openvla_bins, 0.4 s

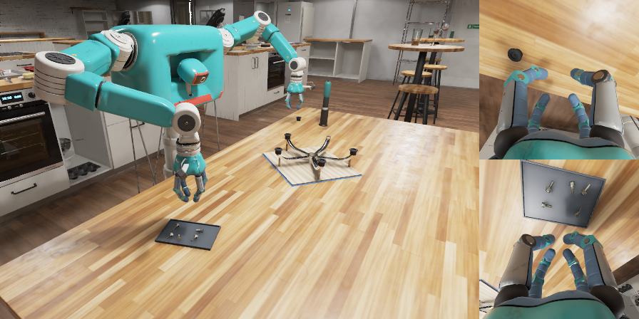R -129 97 824, 0 91 41, -68 -30 67, 22, tips 0 -18 123, 17 0 123, 0 18 123, -18 0 123. L 289 -283 1623, 0 91 41, 53 35 -77, 50, tips 0 32 123, 31 0 123, 0 -32 123, -32 0 123. Base. Camera 512, 0 -91 -41

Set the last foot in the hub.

128 128 128 128 128 128 44 128 128 128 128 128 128 128 128 128 128 128 128 160 120 183 129 114 123 101 128 128 128 128 128 128 128 128 128 128 128 128 128 128 128
